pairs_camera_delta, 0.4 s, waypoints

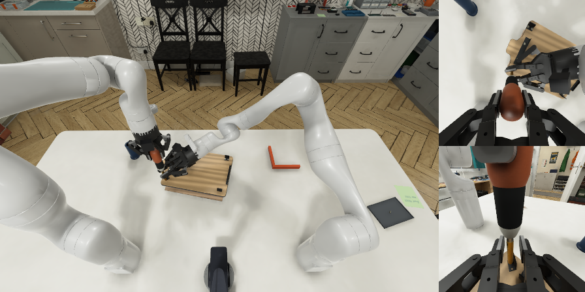R -218 101 798, -83 55 -8, -50 -67 55, 26. L -225 28 698, 0 63 78, 97 -18 15, 34. Camera 1581, 0 -63 -77

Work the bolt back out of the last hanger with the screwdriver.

R: position x=+3 y=+1 z=-1 rotation rx=+0.5 ry=+7.6 rz=+8.8 | L: position x=+0 y=+0 z=+0 rotation rx=-0.2 ry=-0.1 rz=-0.1 grip=-34
